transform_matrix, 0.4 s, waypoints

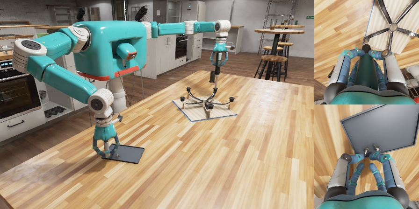R 425 -480 34, 0 0 -100, 76 -65 0, 21, tips 0 -17 123, 17 0 123, 0 17 123, -17 0 123. L 564 327 237, 4 -1 -100, 36 -93 2, 24, tips 0 16 122, 15 0 122, 0 -22 122, -22 0 122. Base. Camera 930 -890 512, -51 76 -41, 83 56 0
right matrix: 0.650 0.760 0.001 0.425 0.760 -0.650 -0.005 -0.480 -0.003 0.004 -1.000 0.034; gripper: 0.021; thumb: 0.000 -0.017 0.123; index: 0.017 0.000 0.123; middle: 0.000 0.017 0.123; ring: -0.017 0.000 0.123
left matrix: 0.934 0.355 0.036 0.564 0.356 -0.934 -0.008 0.327 0.031 0.020 -0.999 0.237; gripper: 0.024; thumb: 0.000 0.016 0.122; index: 0.015 0.000 0.122; middle: 0.000 -0.022 0.122; ring: -0.022 0.000 0.122
base: 0.000 0.000 0.000

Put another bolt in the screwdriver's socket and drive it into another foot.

right matrix: 0.647 0.762 -0.003 0.426 0.762 -0.647 -0.004 -0.479 -0.005 0.000 -1.000 0.034; thumb: 0.000 -0.017 0.122; index: 0.018 0.000 0.123; ring: -0.018 0.000 0.123
left matrix: 0.934 0.354 0.038 0.564 0.355 -0.935 -0.012 0.328 0.032 0.025 -0.999 0.230; gripper: 0.009; thumb: -0.002 0.001 0.113; index: -0.005 -0.006 0.110; middle: -0.008 0.011 0.100; ring: 0.011 -0.006 0.101
